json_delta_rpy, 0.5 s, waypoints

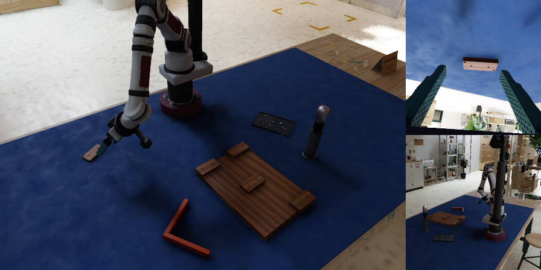R 144 -351 70, -56 -26 -79, 43 -90 -1, 80. Camera 923 -510 741, -63 42 -65, 55 83 1

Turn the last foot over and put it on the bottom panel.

{"arm": {"position": {"x": -58.3, "y": -45.7, "z": -18.0}, "rotation": {"roll": -3.3, "pitch": 5.7, "yaw": 2.5}}}
